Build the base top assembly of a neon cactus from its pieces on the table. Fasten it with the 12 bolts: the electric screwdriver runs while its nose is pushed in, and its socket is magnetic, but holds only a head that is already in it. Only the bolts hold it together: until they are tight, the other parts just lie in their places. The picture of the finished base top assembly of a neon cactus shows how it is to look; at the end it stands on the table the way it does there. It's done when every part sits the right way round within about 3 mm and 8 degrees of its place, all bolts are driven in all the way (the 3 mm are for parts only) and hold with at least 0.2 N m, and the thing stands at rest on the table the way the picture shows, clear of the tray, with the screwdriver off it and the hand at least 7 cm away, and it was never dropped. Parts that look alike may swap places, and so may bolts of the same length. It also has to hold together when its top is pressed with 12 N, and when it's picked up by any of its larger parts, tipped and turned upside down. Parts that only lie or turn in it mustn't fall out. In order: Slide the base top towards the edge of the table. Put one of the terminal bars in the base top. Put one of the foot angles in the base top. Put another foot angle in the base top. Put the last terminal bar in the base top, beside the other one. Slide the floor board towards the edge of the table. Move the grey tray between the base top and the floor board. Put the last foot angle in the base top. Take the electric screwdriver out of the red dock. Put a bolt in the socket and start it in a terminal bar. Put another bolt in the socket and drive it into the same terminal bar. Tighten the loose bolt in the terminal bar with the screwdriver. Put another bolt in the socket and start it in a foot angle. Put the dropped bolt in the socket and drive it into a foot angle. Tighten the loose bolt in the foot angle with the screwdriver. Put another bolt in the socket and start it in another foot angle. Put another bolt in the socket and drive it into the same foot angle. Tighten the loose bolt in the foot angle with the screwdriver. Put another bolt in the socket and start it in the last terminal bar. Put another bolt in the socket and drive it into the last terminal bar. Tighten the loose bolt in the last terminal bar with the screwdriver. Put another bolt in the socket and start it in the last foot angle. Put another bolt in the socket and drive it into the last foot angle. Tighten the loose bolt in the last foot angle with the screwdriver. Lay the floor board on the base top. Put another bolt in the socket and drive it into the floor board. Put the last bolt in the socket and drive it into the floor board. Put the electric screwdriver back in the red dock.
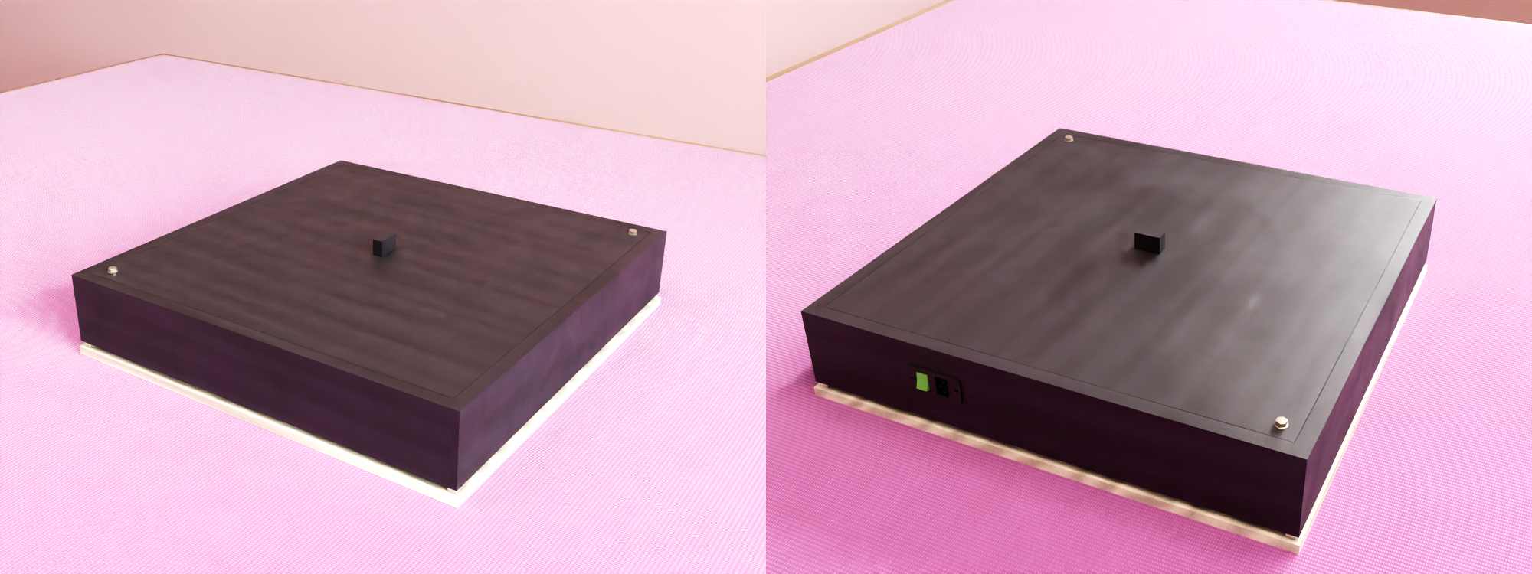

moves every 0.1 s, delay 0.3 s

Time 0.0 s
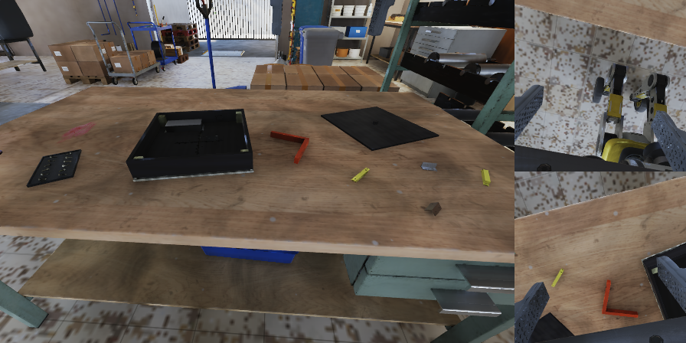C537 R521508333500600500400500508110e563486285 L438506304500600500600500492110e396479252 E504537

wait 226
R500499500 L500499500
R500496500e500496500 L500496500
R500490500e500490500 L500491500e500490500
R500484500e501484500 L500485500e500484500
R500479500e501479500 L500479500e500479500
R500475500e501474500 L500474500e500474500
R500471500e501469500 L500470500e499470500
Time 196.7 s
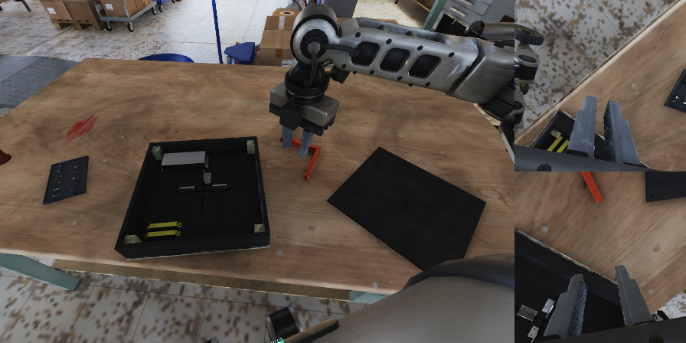C550 R518583336500600500575500434030e587538317 L391574292499600499451500587010e371518223 E480550

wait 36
R500497500 L500497500
R500490500e500489500 L500490500e500489500
R500483500e500481500 L500483500e500481500
R500483500e500480500 L500482500e500480500
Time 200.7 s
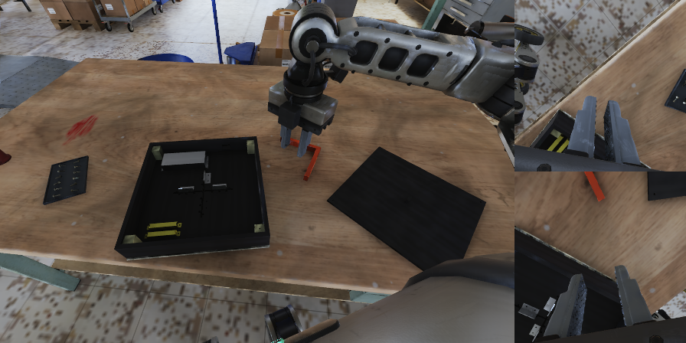C550 R518583336500600500575500434030e587538317 L391573292499600499451500587010e371518223 E480550

R500489499 L500489500
R500495500
hold
hold
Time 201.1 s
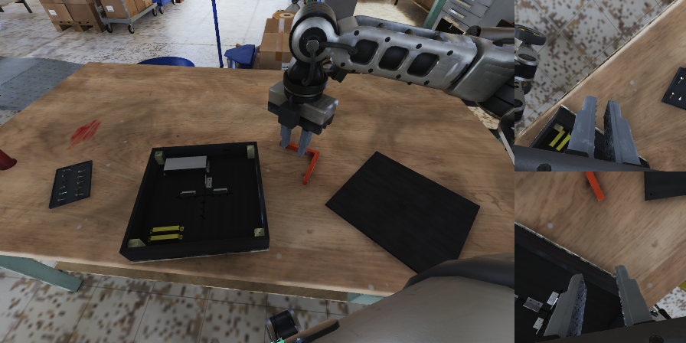C550 R518583336500600500575500434030e587537317 L391573292499600499451500587010e371518223 E480550

hold
hold
hold
hold
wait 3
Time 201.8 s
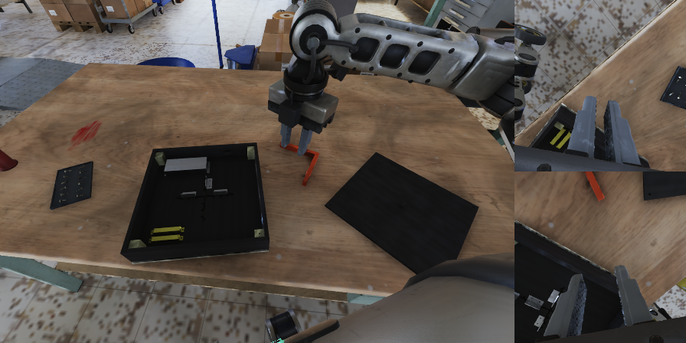C550 R518582336500600500575500434030e587537317 L391573292499600499451500587010e371518223 E480550

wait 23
B499500501
R498500500500499500500 L499500498 B497500506
R494500501500498500500 L497500494500499500500 B494500514
R489500501500497500500 L494500489500497500500 B490500524
R486500501500497500500 L491500485500496500500 B485500533
R484499501500496500500 L491500483500496500500 B481499542
R484499500500496500500 L491499483500496500500 B478499549
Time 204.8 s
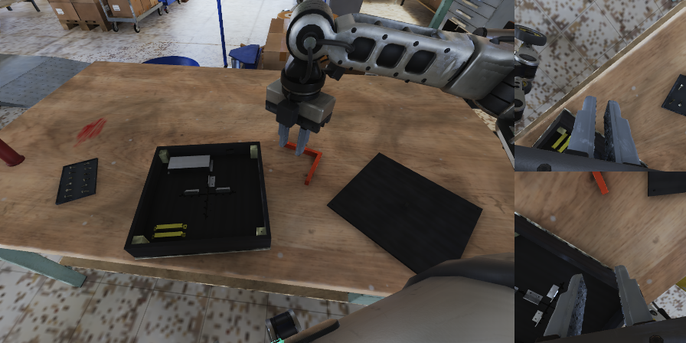C550 R516583336500600500577500436030e585537318 L389573290499600499449500586010e371519221 E480550

R485500500500496500500 L492499484500496500500 B475499557
R486500501501497500500 L492500486500496500500 B472498563
R486499500501497500500 L493500486500497500500 B469498569
R488500500500497500500 L495500487500497500500 B467498574
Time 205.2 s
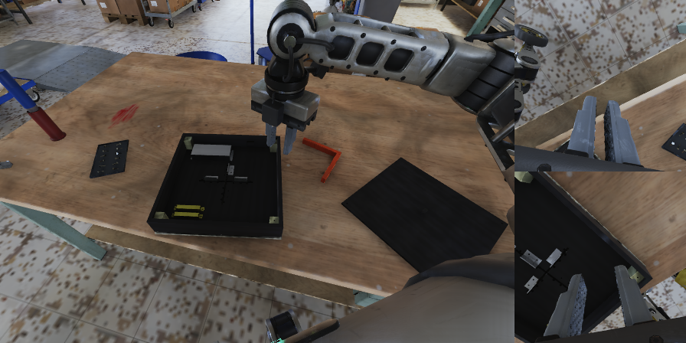C550 R509583337500600500581500441030e581538321 L385573282499600499443500582010e370522218 E480550

R489500499500497500500 L495500488 B465498578
R491500499500498500500 L495500490500498500500 B464497581
R494500500500498501500 L497499493500498500500 B463497582
R496500500 L499500496 B463497583
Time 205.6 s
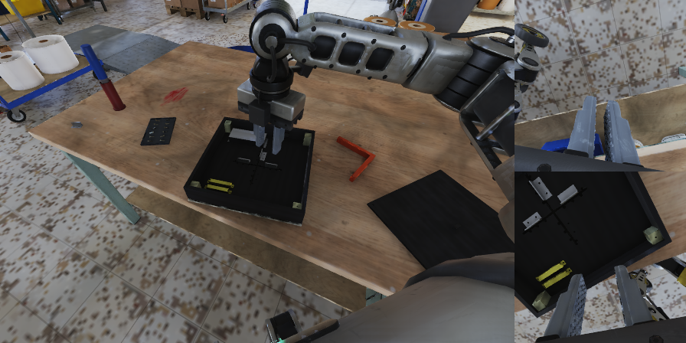C550 R504583337500600500583500444030e577538323 L382573277499600499440500580010e370525213 E481550

R497500500 L499500497 B463497583
B464497582
R501500500 L500499501 B465497580
R503500500 L502500503 B466498576
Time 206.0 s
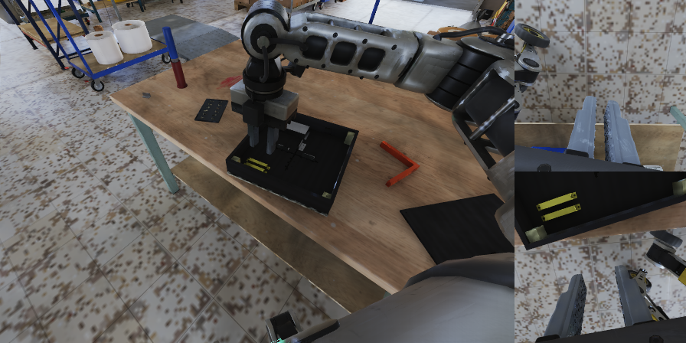C550 R502583337500600500584500445030e572538324 L382573276500600499439500579010e371526205 E481550

R505500500500501500500 L503500505 B468498572
R507500500500502500500 L504500507500502500500 B471498566
R510500501500502500500 L505500510500503500500 B473498560
R512500501500502500500 L506500512500503501500 B476499553
